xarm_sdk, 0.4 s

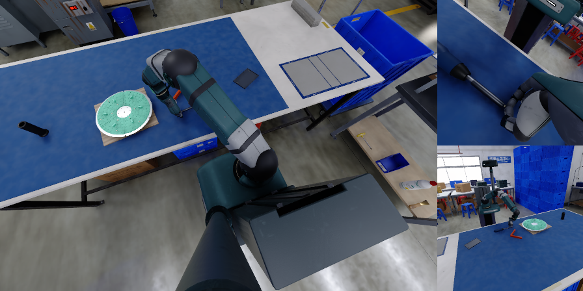R 525 208 2, 22 -17 -96, -97 -12 -20, 0, tips 18 40 106, 19 52 107, 7 45 63. Base. Camera -7 155 721, 34 -12 -93, -33 -95 0
arm.set_servo_cartesian([524.6, 207.8, 1.6, -168.0, -11.1, -85.2])
arm.set_gripper_position(0)
arm.move_thumb(17.8, 40.3, 106.5)
arm.move_index(19.1, 52.3, 107.2)
arm.move_middle(6.6, 44.6, 63.0)
base.move(0.0, 0.0, 0.0)

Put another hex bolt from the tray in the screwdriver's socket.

arm.set_servo_cartesian([524.7, 211.1, 1.5, -168.0, -11.1, -85.2])
arm.move_thumb(18.3, 46.6, 102.9)
arm.move_index(20.1, 45.9, 103.1)
arm.move_middle(6.6, 44.7, 63.0)
